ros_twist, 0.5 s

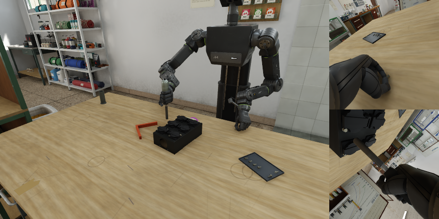R 665 -124 218, 96 -26 -10, 24 96 -16, 0, tips 30 53 86, 16 29 61, 5 26 63, -7 23 60, -18 23 59. L 361 181 -1, 22 -26 -94, -76 -65 0, 0, tips 15 -33 90, 16 -45 91, 5 -37 57, -8 -35 50, -18 -34 45. Base. Camera 1338 426 577, -72 -55 -42, -59 81 -5

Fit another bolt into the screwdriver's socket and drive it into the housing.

right_twist: {linear: {x: 0.000, y: 0.000, z: 0.000}, angular: {x: 0.00, y: 0.00, z: 0.00}}
right_gripper: {position: 0.000}
right_thumb: {thumb_x: 0.000, thumb_y: -0.003, thumb_z: 0.000}
right_index: {index_x: 0.000, index_y: -0.002, index_z: -0.002}
right_middle: {middle_x: -0.002, middle_y: 0.000, middle_z: 0.000}
right_ring: {ring_x: 0.002, ring_y: 0.000, ring_z: -0.002}
right_little: {little_x: 0.000, little_y: 0.000, little_z: 0.000}
left_twist: {linear: {x: 0.000, y: 0.000, z: 0.000}, angular: {x: 0.00, y: 0.00, z: 0.00}}
left_gripper: {position: 0.000}
left_thumb: {thumb_x: 0.001, thumb_y: 0.005, thumb_z: 0.002}
left_index: {index_x: -0.001, index_y: -0.005, index_z: 0.003}
left_middle: {middle_x: 0.000, middle_y: 0.000, middle_z: 0.000}
left_ring: {ring_x: 0.000, ring_y: 0.000, ring_z: 0.000}
left_little: {little_x: 0.000, little_y: 0.000, little_z: 0.000}
cmd_vel: {linear: {x: 0.000, y: 0.000}, angular: {z: 0.000}}
